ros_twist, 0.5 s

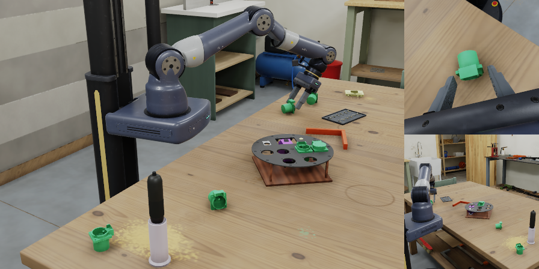R 419 386 35, -41 -39 -83, -69 72 0, 56. Base. Camera 819 -1432 652, -37 85 -38, 92 39 -2

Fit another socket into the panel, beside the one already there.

twist: {linear: {x: -0.001, y: 0.000, z: -0.015}, angular: {x: 0.00, y: -0.01, z: 0.00}}
gripper: {position: 0.016}
cmd_vel: {linear: {x: 0.000, y: 0.000}, angular: {z: 0.000}}
